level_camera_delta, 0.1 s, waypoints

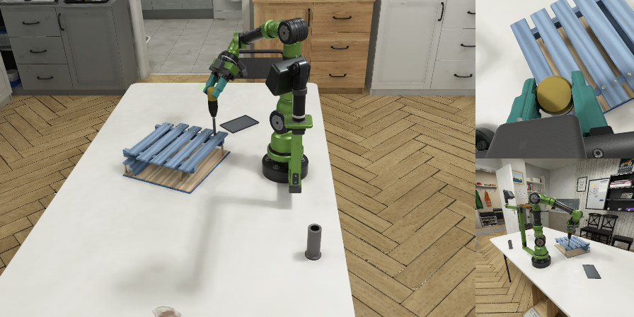R -119 699 1612, -50 70 -51, -71 1 70, 36. Camera 971, -2 52 85, 100 3 0

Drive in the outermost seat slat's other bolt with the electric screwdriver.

R500503500501499500464
